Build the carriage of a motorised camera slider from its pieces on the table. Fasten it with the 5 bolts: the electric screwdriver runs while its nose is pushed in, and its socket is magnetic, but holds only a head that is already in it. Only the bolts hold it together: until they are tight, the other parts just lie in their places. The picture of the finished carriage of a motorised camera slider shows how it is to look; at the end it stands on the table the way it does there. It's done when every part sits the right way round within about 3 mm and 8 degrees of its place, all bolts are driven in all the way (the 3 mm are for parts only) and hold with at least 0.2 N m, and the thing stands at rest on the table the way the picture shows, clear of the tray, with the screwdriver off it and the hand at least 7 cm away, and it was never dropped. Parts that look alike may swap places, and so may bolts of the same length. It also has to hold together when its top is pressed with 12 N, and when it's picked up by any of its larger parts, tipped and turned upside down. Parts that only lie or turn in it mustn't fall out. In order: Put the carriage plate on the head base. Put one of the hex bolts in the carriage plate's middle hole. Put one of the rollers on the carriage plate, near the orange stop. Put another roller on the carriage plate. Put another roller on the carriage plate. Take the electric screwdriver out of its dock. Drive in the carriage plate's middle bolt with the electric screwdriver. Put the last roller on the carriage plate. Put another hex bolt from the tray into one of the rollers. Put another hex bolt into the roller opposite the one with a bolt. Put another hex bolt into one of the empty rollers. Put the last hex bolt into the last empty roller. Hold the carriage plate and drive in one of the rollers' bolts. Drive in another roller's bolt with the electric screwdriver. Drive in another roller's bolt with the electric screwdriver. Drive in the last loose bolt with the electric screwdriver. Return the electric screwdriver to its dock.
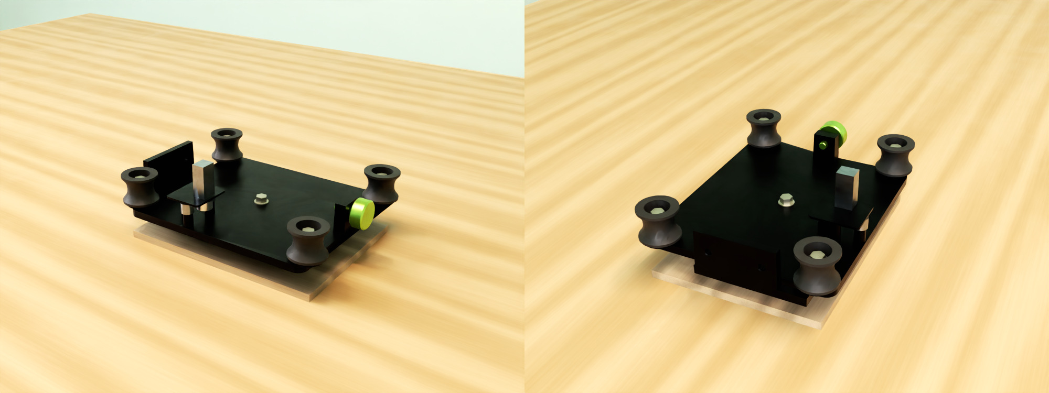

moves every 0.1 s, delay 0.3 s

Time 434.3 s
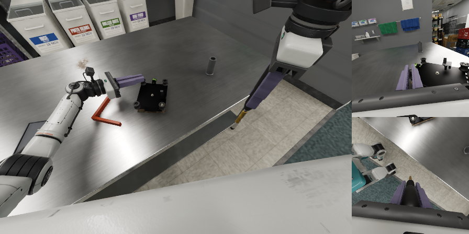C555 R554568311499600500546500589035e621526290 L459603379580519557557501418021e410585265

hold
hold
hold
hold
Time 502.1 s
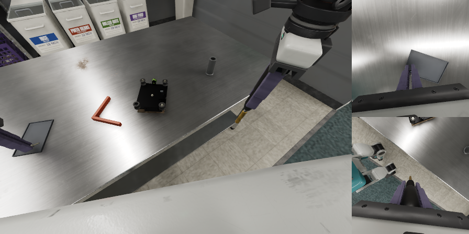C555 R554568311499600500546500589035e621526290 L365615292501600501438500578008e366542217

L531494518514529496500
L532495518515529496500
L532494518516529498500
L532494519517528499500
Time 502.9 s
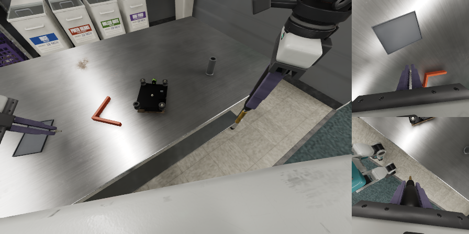C555 R554569311499600500546500589035e621526290 L388608307520593530507468595008e366538212

L532493518522524505500
L532493518522523506500
L531493518523523508500
L531493518524522509500
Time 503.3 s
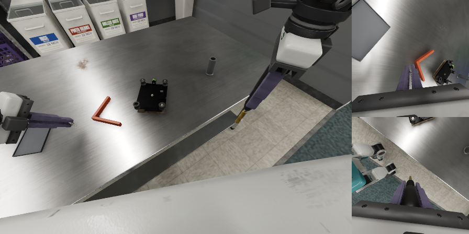C555 R554569311499600500546500589035e621526290 L402605315531583546543445571008e366538211

L531492517525520509500
L532492517525519510500
L530492517525518511500
L530491516526516512500
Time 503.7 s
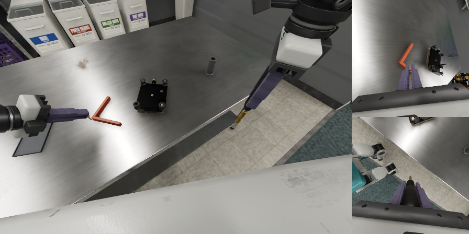C555 R554568311499600500546500589035e621526290 L416602324540569560569434530008e366540213

L531491516527515512500
L531492516527514513500e504518514
L530492517527512514500
L530491516527510514500
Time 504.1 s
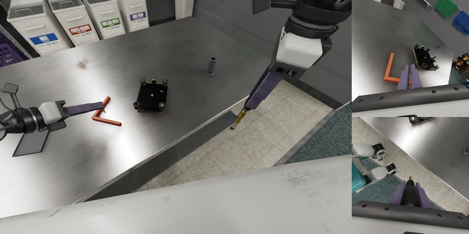C555 R554568311499600500546500589035e621526290 L429598332548552571582445486008e367547216

L527494514525509513500
L522497512522507511500
L516500509516505507500
L509501505509503504500
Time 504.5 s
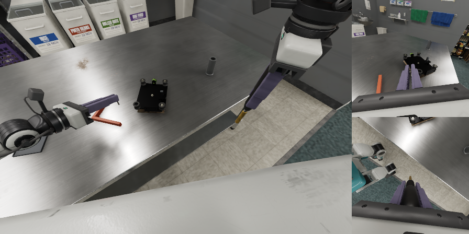C555 R554569311499600500546500589035e621526290 L443594339553532579585476453008e369557223

L504501502504501502500
L501501500501500501500
L500501500
hold
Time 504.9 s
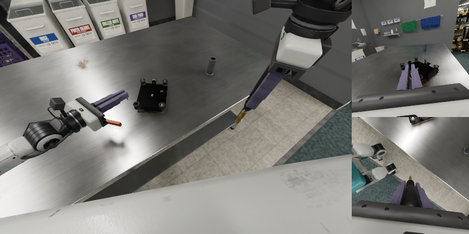C555 R554569311499600500546500589035e621526290 L450593343556519580582499443008e373566226

L500500500
hold
hold
hold
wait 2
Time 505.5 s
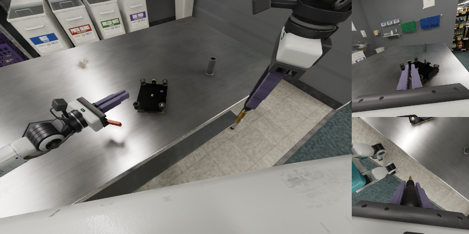C555 R554569311499600500546500589035e621526290 L451594343556519580582501443008e373567226

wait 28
L502500499
L505501498
L510503496
L515505495
L515506496
L511507497
L506509498
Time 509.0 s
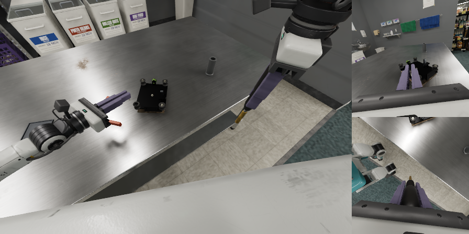C555 R554569311499600500546500589035e621526290 L453594342556519580582501442008e375570225

L502510499
L501508499
L500506499
L500504500
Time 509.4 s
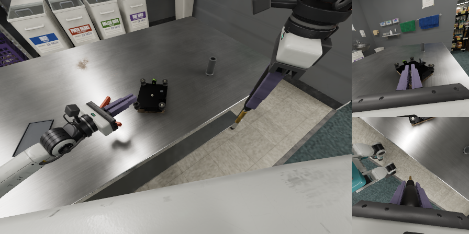C555 R554569311499600500546500589035e621526290 L458597341556519581582501443008e379577224

L500504500
L500504500
L500503500
L500502500
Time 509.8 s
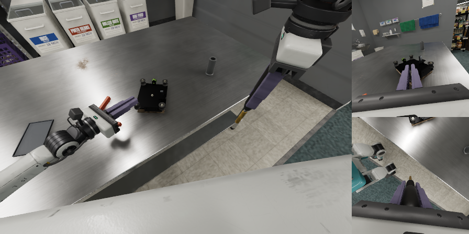C555 R554569311499600500546500589035e621526290 L458600341556519580582501443008e380578224

hold
hold
hold
hold
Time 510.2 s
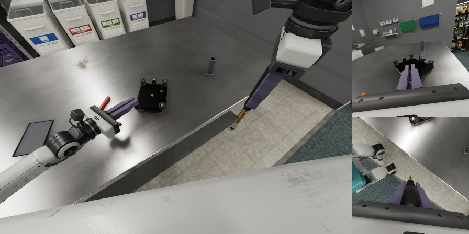C555 R554569311499600500546500589035e621526290 L458602341556519580582501443008e380578224

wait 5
L499500499
L498500498
L498500497
L498500497
hold
hold
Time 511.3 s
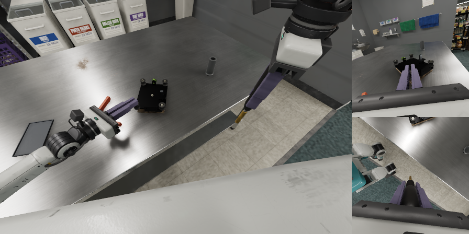C555 R554569311499600500546500589035e621526290 L458602341556519580582501443008e380578223

hold
hold
hold
hold
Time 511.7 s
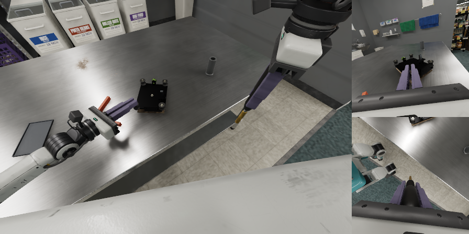C555 R554569311499600500546500589035e621526289 L457602340556518581582501443008e379578223

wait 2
L500500500
L503500501
L504500501
L504500500
L502500499
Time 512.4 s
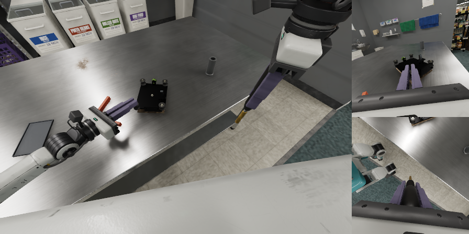C555 R554569311499600500546500589035e621526289 L458602340556519581582501443008e379578223

hold
hold
hold
hold
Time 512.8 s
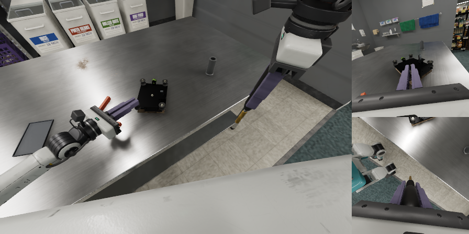C555 R554569311499600500546500589035e621526290 L459602340556519581582501443008e381579223

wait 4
L499500501
L498501502
L497502502
L499503501
L500503500
